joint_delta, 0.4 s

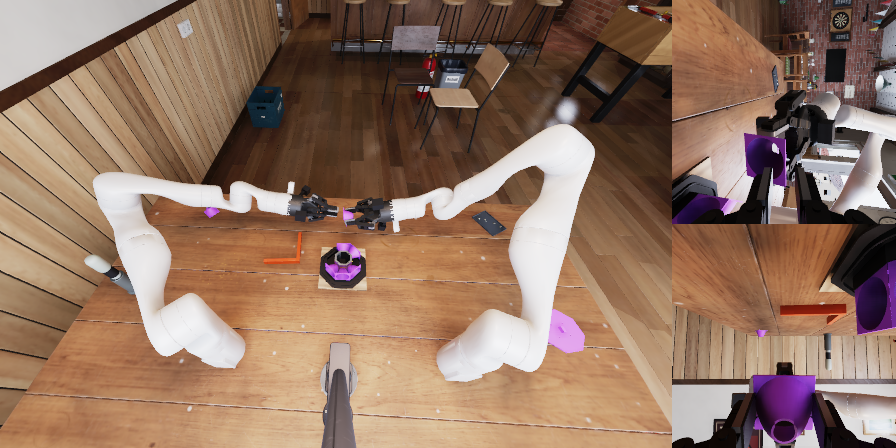R joints -21 62 -33 109 -72 49 -21, 487 -23 140, 0 96 -26, -100 0 0, 45. L joints -42 83 -67 108 -25 28 34, 486 50 163, 0 -98 -17, 0 -17 98, 18. Camera -85 4 819, 62 3 -79, 5 -100 0

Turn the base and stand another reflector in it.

R500499500501500500501495 L503502499501500495502500
